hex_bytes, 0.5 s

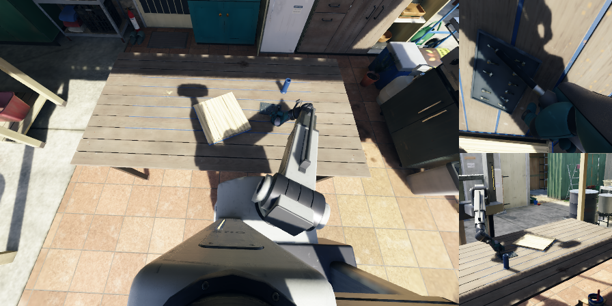R 254 840 590, -94 9 34, 3 98 -18, 0, tips 36 64 103, 20 32 74, 5 29 74, -8 26 69, -20 27 71. Base. Camera 884, 0 93 36, 100 0 0

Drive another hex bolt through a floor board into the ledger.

89C7E77FE800800800FFF8008008008047F3803800800800800800800800800800800800800
